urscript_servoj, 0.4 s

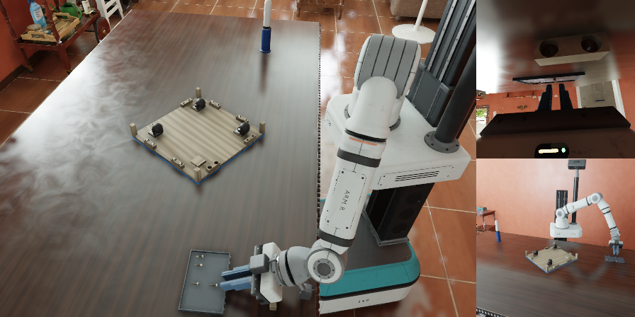R joints -56 57 93 -89 55 -35, 563 423 34, 83 -23 -50, 27 96 0, 13. Torso joints 455. Base. Camera 612 829 776, -13 -72 -68, -99 17 0
servoj([-0.9809, 0.9966, 1.6316, -1.5585, 0.9646, -0.6054])
rq_move(224)
set_torso([0.455])
set_base([0.000, 0.000, 0.0000])

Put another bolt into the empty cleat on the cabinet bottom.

servoj([-0.9646, 1.0086, 1.6154, -1.5702, 0.9564, -0.6100])
set_base([0.000, 0.000, -0.0004])
